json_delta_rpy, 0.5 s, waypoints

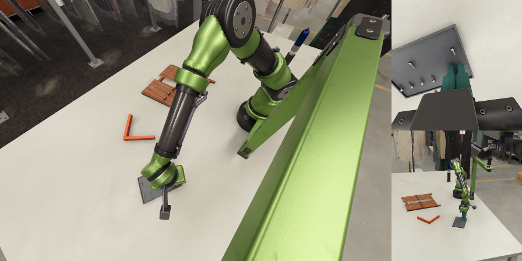R 121 445 16, 0 -1 -100, -63 -78 1, 6. Camera 19 448 528, 28 -38 -88, -80 -59 0

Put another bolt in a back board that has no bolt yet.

{"arm": {"position": {"x": 13.1, "y": 1.6, "z": 9.7}, "rotation": {"roll": 0.0, "pitch": 0.1, "yaw": 0.0}, "grip": 0.00}}
